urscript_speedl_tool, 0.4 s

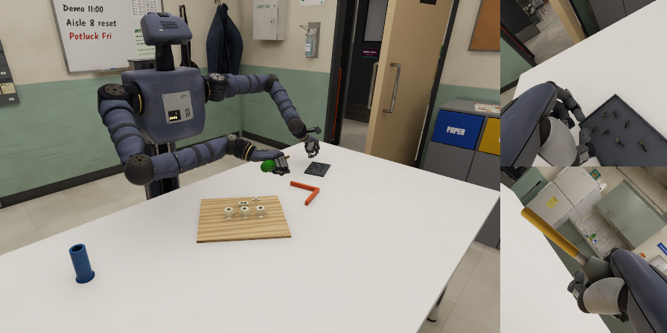R 118 458 931, 50 79 -34, 81 -57 -13, 0, tips 36 62 104, 19 34 73, 5 33 73, -8 28 69, -21 28 69. L 318 576 1405, 17 98 -6, -63 7 -77, 3, tips 18 -33 106, 18 -60 108, 7 -44 74, -10 -40 66, -21 -39 60. Camera 624, 0 41 91, 100 0 0

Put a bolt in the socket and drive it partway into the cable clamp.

speedl(in_tool([0.046, 0.012, 0.004, 0.01, 0.03, 0.00]), a=5) # right
rq_move(255) # right
set_thumb([0.000, 0.000, 0.000]) # right
set_index([0.000, 0.000, 0.000]) # right
set_middle([0.002, 0.003, 0.001]) # right
set_ring([-0.004, -0.002, -0.002]) # right
set_little([0.000, 0.000, 0.000]) # right
speedl(in_tool([0.000, 0.000, 0.000, 0.00, 0.00, 0.00]), a=5) # left
rq_move(246) # left
set_thumb([0.000, 0.000, 0.000]) # left
set_index([0.000, 0.000, 0.000]) # left
set_middle([0.000, 0.000, 0.000]) # left
set_ring([0.000, 0.000, 0.000]) # left
set_little([0.000, 0.000, 0.000]) # left
